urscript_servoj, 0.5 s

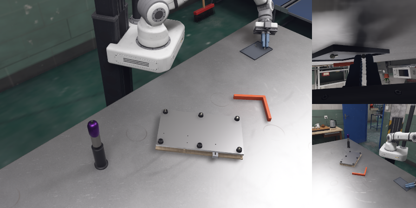R joints -43 67 72 -48 85 -35, 577 261 779, 18 -84 -52, 98 21 0, 6. Torso joints 455. Base. Camera 449 -1152 1651, -22 67 -71, 95 31 0
servoj([-0.7518, 1.1619, 1.2638, -0.8297, 1.4754, -0.6056])
rq_move(241)
set_torso([0.455])
set_base([0.000, 0.000, 0.0000])

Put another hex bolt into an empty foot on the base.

servoj([-0.6925, 0.9529, 1.5050, -0.8165, 1.3545, -0.6140])
rq_move(246)
